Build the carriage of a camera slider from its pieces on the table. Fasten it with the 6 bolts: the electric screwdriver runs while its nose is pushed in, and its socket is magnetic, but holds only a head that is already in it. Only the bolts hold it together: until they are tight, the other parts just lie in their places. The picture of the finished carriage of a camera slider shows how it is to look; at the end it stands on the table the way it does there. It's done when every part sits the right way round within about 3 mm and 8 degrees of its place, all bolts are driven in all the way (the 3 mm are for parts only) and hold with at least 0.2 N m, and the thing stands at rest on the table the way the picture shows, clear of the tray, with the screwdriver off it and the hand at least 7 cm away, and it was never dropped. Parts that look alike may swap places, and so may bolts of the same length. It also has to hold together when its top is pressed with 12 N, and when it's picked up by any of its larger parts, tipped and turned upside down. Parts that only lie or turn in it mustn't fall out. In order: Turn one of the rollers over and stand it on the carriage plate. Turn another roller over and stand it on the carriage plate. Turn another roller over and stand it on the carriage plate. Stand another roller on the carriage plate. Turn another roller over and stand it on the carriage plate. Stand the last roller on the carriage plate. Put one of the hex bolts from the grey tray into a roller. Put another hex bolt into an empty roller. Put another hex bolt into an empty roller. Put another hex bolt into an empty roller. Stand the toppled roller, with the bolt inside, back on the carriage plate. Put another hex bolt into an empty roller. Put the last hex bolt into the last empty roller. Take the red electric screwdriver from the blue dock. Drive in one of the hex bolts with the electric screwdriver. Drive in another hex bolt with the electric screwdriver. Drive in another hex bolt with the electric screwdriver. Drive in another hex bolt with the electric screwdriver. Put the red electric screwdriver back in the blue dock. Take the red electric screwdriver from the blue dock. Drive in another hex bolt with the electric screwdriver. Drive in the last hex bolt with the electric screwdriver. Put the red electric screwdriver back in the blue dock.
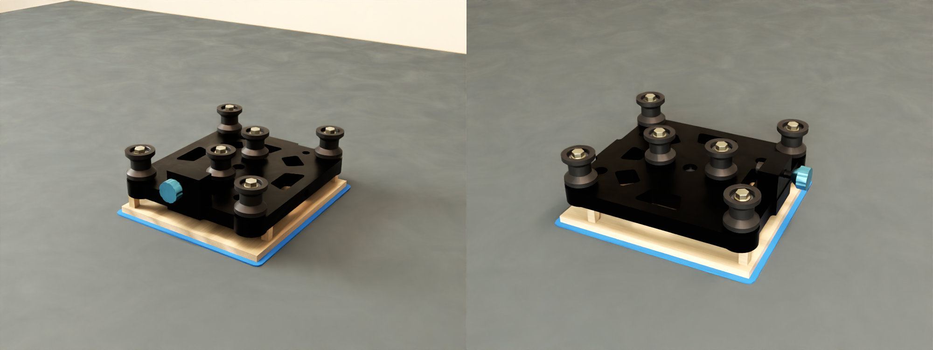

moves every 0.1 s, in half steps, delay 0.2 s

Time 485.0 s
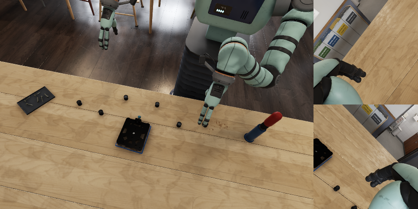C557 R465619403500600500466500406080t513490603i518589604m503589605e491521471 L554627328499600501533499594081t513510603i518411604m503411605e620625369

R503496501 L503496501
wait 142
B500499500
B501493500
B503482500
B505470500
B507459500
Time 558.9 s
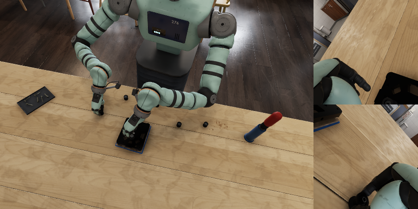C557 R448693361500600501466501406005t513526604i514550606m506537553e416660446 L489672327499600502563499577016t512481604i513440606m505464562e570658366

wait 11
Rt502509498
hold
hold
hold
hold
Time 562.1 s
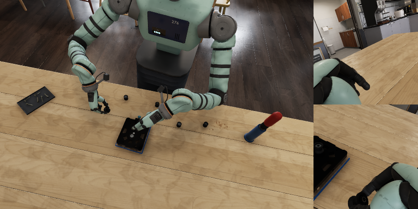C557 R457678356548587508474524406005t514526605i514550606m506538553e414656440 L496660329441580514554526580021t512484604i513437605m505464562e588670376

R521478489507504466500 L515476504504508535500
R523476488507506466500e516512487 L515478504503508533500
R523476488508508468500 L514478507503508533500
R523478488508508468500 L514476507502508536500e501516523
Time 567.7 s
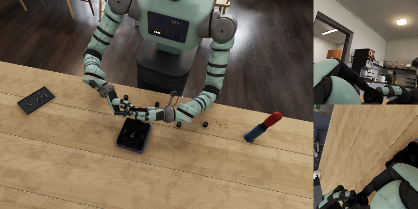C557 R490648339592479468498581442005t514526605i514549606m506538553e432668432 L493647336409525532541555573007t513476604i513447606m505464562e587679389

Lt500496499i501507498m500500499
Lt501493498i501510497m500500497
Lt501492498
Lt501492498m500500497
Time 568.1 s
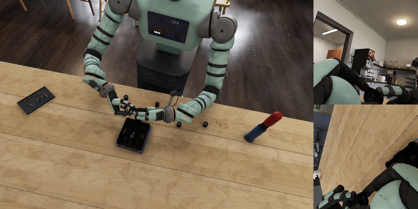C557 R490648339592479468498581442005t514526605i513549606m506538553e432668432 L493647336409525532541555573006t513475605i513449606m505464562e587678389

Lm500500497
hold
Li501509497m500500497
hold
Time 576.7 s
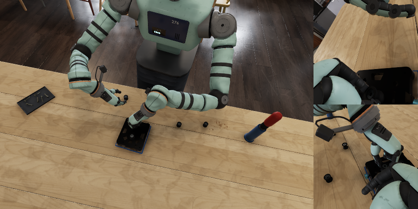C557 R476665366537570561556535425021t513516605i512563606m506537562e424653422 L493681338499600502586499551002t514472604i513452605m506462553e583658364

R501506522478480509500
R500506522475480508500e509522516
R501506522475480508500 Lt501494499
R500506522475480508500
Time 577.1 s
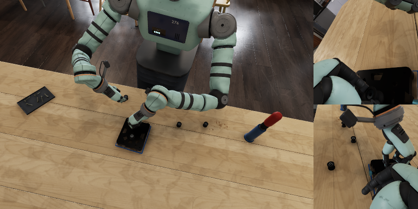C557 R475668369522583552565527429021t513516605i512563606m506537562e424656425 L492681338499600503586499551002t513472604i513452605m506462553e583658364

R499508522475482508500
R499508522475482507500
R499508522475482507500
R499508522475482507500e519534529
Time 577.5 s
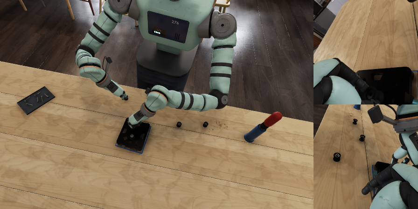C557 R475670373510592537574518435021t513516605i512563606m506537562e425661430 L492681338499600503586499551002t514472604i513452605m506462553e583658364

R499508522474484505500
R500508522474484505500
R501506522476486504500
R500506520479488502500
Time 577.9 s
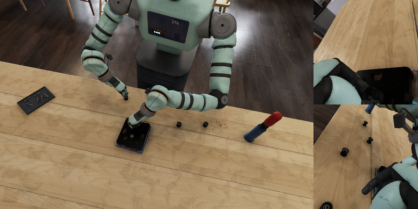C557 R474672377503598518581508442021t513516605i512563606m506537562e429668437 L492681338499600503586499551002t514472604i513452605m506462553e583658364

R499504513486490502500
R499502509492494501500
R500500504496498500500
hold
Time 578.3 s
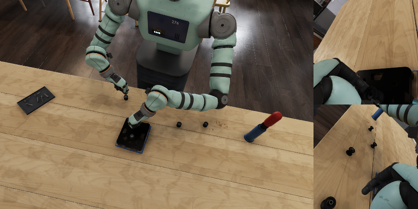C557 R474674381500600502586501450021t513516605i512563606m506537562e432674444 L492681338499600502586499551002t514472604i513452605m506462553e583658364

hold
hold
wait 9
L503500501498500501500
L502504499496500502500
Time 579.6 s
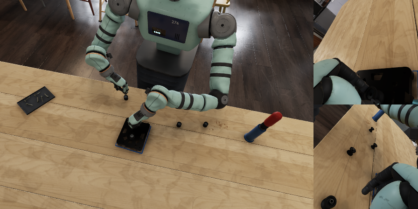C557 R473674381500600500587500450021t513516605i512563606m506537562e433674445 L492681338499600502586499551002t514472604i513452605m506462553e583658364

L502508499494500502500
L502510499493500503500
L503508501494500502500
L503506501
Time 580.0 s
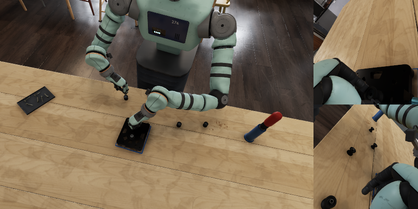C557 R473674381500600500587500450021t513516605i512563606m506537562e433674445 L493683338498600499586502551002t514472604i513452605m506462553e583659365

L502504499
hold
hold
hold
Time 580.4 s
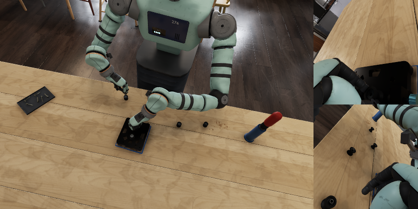C557 R473674381500600500587500450021t513516605i512563606m506537562e433674445 L493685337497600498586503551002t514472604i513452605m506462553e584660366

hold
hold
Lt500494498
hold
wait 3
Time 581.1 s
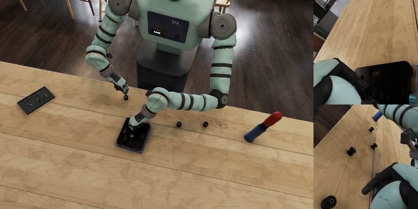C557 R473674381500600500587500450021t513516605i512563606m506537562e433674445 L493685337497600498586503551002t514472604i513452605m506462553e584660366

Lt500495498i501505498
Lt500498499i500502499
Lt500501500i500499500
Li500499500
Lt500502500i500498500
Lt500502500i500498500
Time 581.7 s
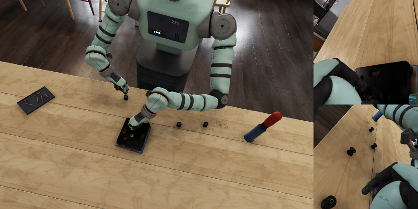C557 R473674381500600500587500450021t513516605i512563606m506537562e433674445 L493685337497600498586503551003t513472604i513451605m506462553e584660366

Lt500505500i499495500
Lt500507500i500492500m500500502
Li500493500m500501506
Li500495500m500500505
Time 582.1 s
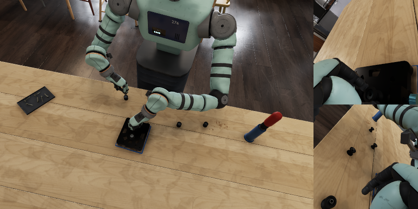C557 R473674381500600500587500450021t513516605i512563606m506537562e433674445 L493685337497600498586503551007t513475604i513448605m506462553e584660366

Lt500499501i500501500m500500507
L501494502t500496501i500504500
L501492502t500501500i500499500
L501484502
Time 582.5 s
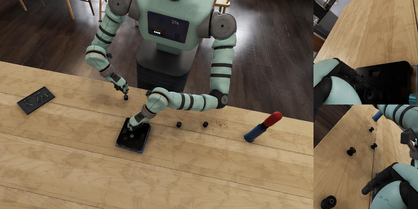C557 R473674381500600500587500450021t513516605i512563606m506537562e433674445 L493685337497600498586503551015t513480604i513441605m506463559e584660366

L501474502
L503464501
L503456501
L501458502e492488491
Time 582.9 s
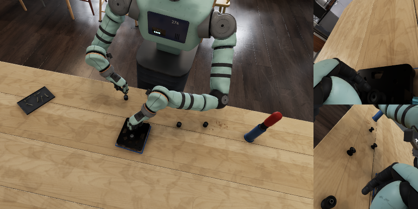C557 R473674381500600500587500450021t513516605i512563606m506537562e433674445 L493682337497600498586503551016t513481604i513441605m506463562e584659365

L501466502
L501476502
L501484502
hold
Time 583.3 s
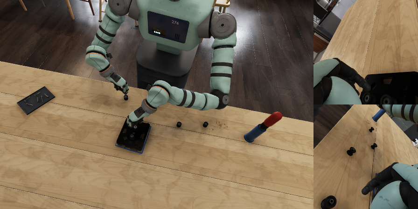C557 R473674381500600500587500450021t513516605i512563606m506537562e433674445 L493674337497600498586503551017t513481604i513440605m506463562e583656363

hold
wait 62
R503498503
R504502505
R505510507e518512507
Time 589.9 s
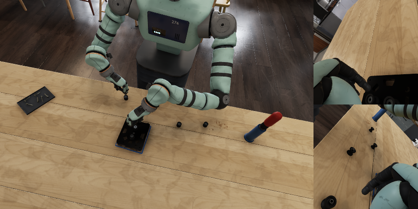C557 R473674381500600500587500450021t513516605i512563606m506537562e433674445 L493672337497600498586503551017t513481604i513440605m506463562e582655362

R511524511
R514536513
R515544515
R514546512501500502500e548526530
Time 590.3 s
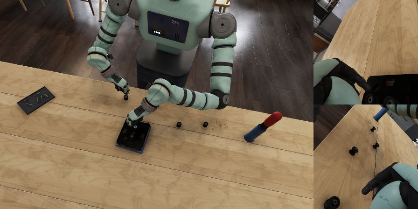C557 R474677382500600500587500450021t513516605i512563606m506537562e437677448 L493672337497600498586503551017t513481604i513440605m506463562e582655362

R510542509
R507536506
R503528503
R501518502
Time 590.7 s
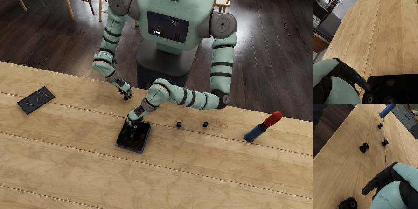C557 R477688384500600501587501450021t513516605i512563606m506537562e446682455 L493672337497600498586503551017t513481604i513440605m506463562e582655362

R501510502
hold
R501498502
Rt500503500i501496500
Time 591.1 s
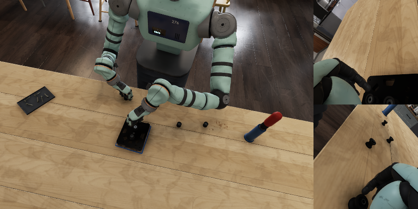C557 R478693385500600501587501450021t513516605i512563606m506537562e449684457 L493672337497600498586503551017t513481604i513440605m506463562e582655362

Rt500506500i501492500
Ri500492500
Rt500506500i500492500
Rt500505500i500492500
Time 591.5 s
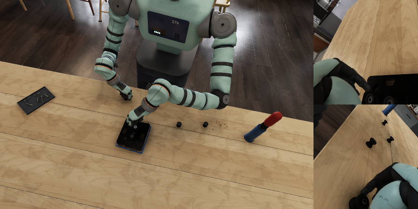C557 R478693385499600501587501450015t513520605i513558606m506537562e449684457 L493672337497600498586503551017t513481604i513440605m506463562e582655362

Rt500505500i501492500
Rt500505499i501492499
Rt500503499i501494498
Rt501508498i502491497m500500499
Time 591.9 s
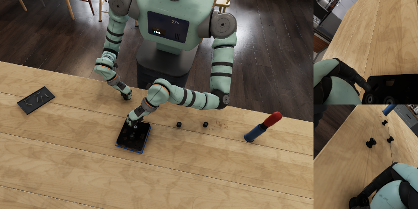C557 R478693385499600501587501450006t513524605i513550607m506537562e449684457 L493672337497600498586503551017t513481604i513440605m506463562e582655362

Rt501510497i502490496m500500497
Ri501491497
Rm500500497
Rm500500497
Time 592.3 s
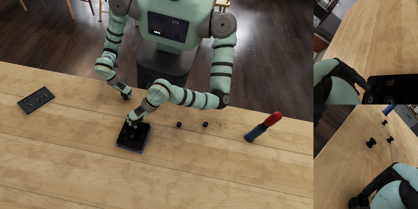C557 R478693385499600501587501450005t513525605i514549606m506537560e449684457 L493672337497600498586503551017t513481604i513440605m506463562e582655362

hold
Rm500500497
hold
Rm500500498
Rm500500498
hold
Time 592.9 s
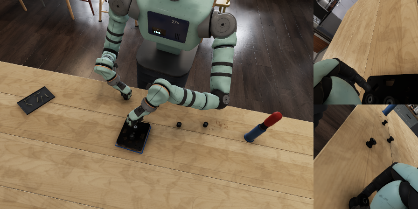C557 R478693385499600501587501450005t513525604i513549606m506537555e449684457 L493672337497600498586503551017t513481604i513440605m506463562e582655362

Rm500501498
Rt501508498
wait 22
R501496502
R501492502 L503494501501498502500t500502500i500498500
R502484499 L504490500505496507500t500503500i500497500
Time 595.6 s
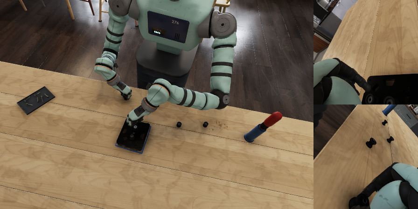C557 R478693385499600501587501450005t513525604i513549606m506538553e449684457 L493672337497600498586503551017t513481604i513440605m506463562e582655362

R502474499502500499500e488494481 L506486499510496513500
R503468497506504499500 L510482498512494519500
R504466490513508499500 L513478495515492524500
R504470485519510498500 L513476495516490528500
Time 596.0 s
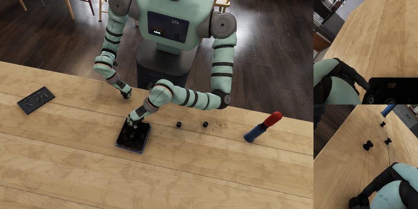C557 R478689384500600502587501450005t513525604i513549606m506538553e447683456 L493671337491600503584507553021t513484604i513438605m506463562e584656363

R505476481523512499500 L514476496516490528500
R506478478524514496500 L512478497516492528500
R506478478526516495500e478472449 L512478497517494530500
R504480479526518495500 L512476497515494530500
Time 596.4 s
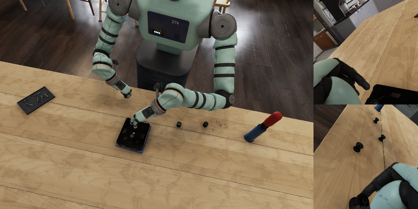C557 R479684381501598517582509444005t513525604i513549606m506538553e439678446 L496666336470595513578516561021t513484604i513438605m506463562e590659366

R503480477525518493500 L512476497513494529500
R505480476525518492500 L512478497513496529500
R506482478525518492500 L512478497513496529500
R504480479525520492500 L512478497511496530500e506526530
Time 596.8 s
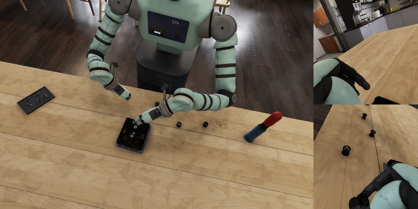C557 R480680376509593536575518436005t513525604i513549606m506538553e434671435 L497661335449583522570525566021t513484604i513438605m506463562e595663370

R504480479525520492500 L510478498511498530500
R504482479523520492500 L510478498509498531500
R504482479522522491500e501484476 L511478500509498531500
R505480481524522490500 L511478500509498531500
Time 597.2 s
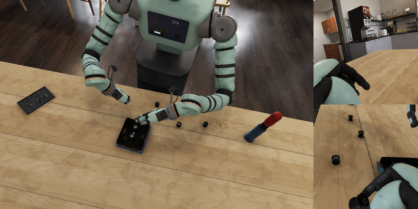C557 R481676371521583551566527430005t513525604i513549606m506538553e431665428 L499656334432568527562535570021t513484604i513438605m506463562e597668376

R503480481524522490500 L510478498506500530500
R502482480521522489500 L510480498504502531500
R502484480521522489500 L510480498504502531500
R503482481523524488500 L510478498504502531500
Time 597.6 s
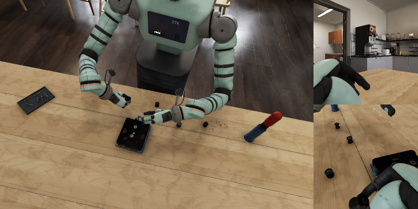C557 R482673367536570561556536425005t513525604i513549606m506538553e430661423 L501652334418549530552544573021t513484604i513438605m506463562e598673382

R503482481520526487500e505496491 L510478498504502529500
R503482481520524487500 L506480499502502525500
R504482483520524487500 L504484500502502521500
R504482483520526487500 L504488500500502515500
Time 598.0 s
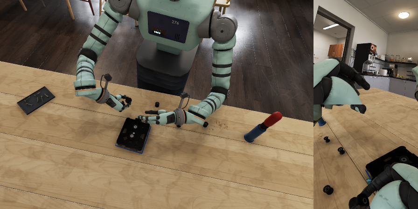C557 R483669362554556563546543423005t513525604i513549606m506538553e430659421 L503647333410528532543552574021t513484604i513438605m506463562e596676387

R503482481520526487500 L503492501499502509500
R504482483518526486500e506506499
R504482483518528486500
R504482483518528486500
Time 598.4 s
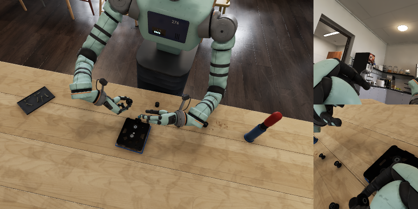C557 R484665358570539559536552423005t513525604i513549606m506538553e430658420 L504645332408519534539556573021t513484604i513438605m506463562e593678390

R504482485517528484500
R505484487517528484500
R504484485517530484500
R504482485517530484500e509516511
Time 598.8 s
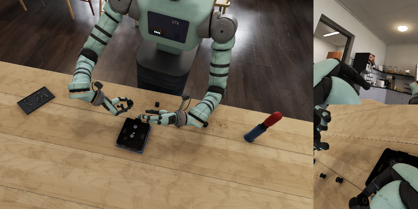C557 R485662354584525549527558423005t513525604i513549606m506538553e430660421 L504645332408519534539556573021t513484604i513438605m506463562e593678390

R504482485515530485500
R504482485515530485500
R507482486515530485500
R507482486514530483500
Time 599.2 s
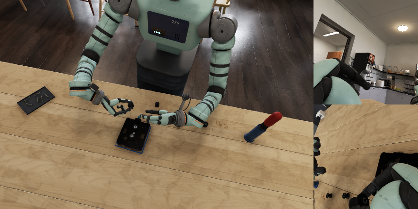C557 R486658350595509531518565426005t513525604i513549606m506538553e431663425 L504645332408519534539556573021t513484604i513438605m506463562e593678390

R505480487514532483500
R505480487513532484500e515520515
R507482486513532484500
R507482486513532484500
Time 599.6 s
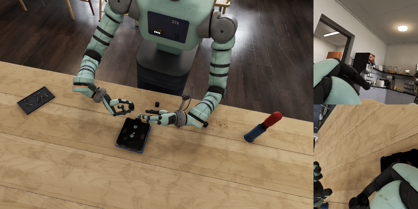C557 R488654345600494505508573432005t513525604i513549606m506538553e432666428 L504645332408519534539556573021t513484604i513438605m506463562e593678390

R507480486511532485500
R508482488510530487500
R507486491509526490500
R506490493507518491500e519512503
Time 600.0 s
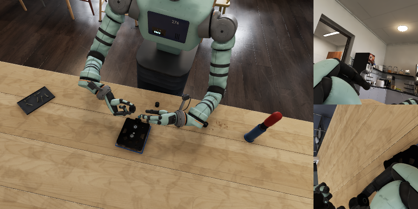C557 R489651341597484483502578437005t513525604i513548606m506538553e436670431 L504645332408519534539556573021t513484604i513438605m506463562e593678390

R503492497504510494500
R502494499
R501496502500502500500
hold
